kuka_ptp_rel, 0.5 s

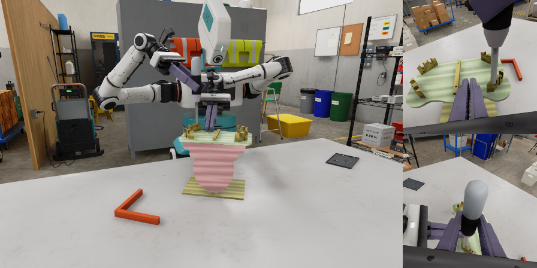R joints 85 61 -40 109 -82 77 6, 509 -195 334, 59 59 -56, 70 -71 0, 32. L joints 113 1 -100 102 -132 67 93, 528 -160 195, 79 -36 -49, -42 -91 0, 4. Torso joints 205. Base. Camera 1328 -427 409, -92 27 -27, 29 96 0

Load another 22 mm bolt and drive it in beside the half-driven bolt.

R: PTP_REL {A1 -0.94, A2 0.49, A3 0.00, A4 0.57, A5 -0.14, A6 -0.76, A7 -0.20}
R: GRIP(0.0)
L: PTP_REL {A1 -0.02, A2 0.00, A3 -0.01, A4 -0.06, A5 0.02, A6 -0.04, A7 -0.05}
L: GRIP(6.8)
